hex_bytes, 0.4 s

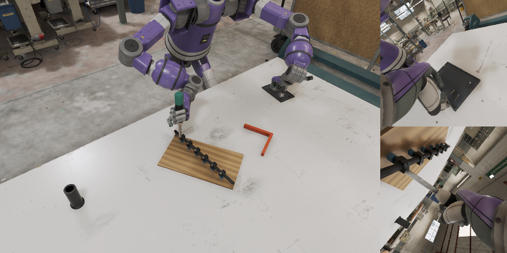R -92 669 733, -84 4 -54, 54 2 -84, 0, tips 35 64 103, 20 37 69, 6 36 67, -9 34 62. L 453 812 1091, 0 100 3, 20 3 -98, 3, tips 17 -34 106, 18 -61 108, 6 -44 74, -10 -40 66. Base. Camera 1596, 0 69 72, 100 -1 0

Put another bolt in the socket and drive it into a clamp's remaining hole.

800800800800800800FFF80080080080080080080080280E800800800800800800800800800F7C800800800800800800800800800800800800800800800
